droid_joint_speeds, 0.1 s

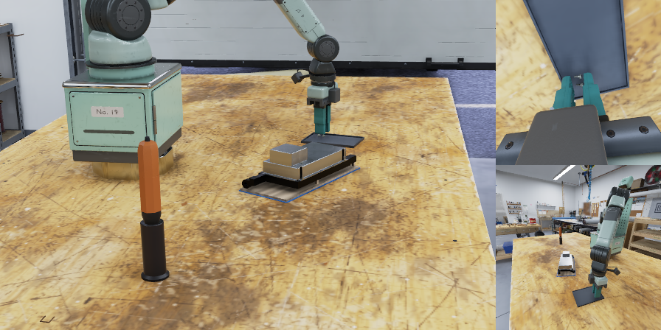R joints -49 67 -15 80 24 36 43, 431 329 27, 0 0 -100, -35 -94 0, 16. Camera 637 -1728 570, -19 94 -30, 98 19 -2

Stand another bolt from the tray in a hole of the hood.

[-0.04, 0.05, -0.06, -0.06, -0.01, 0.05, 0.09, 0.82]
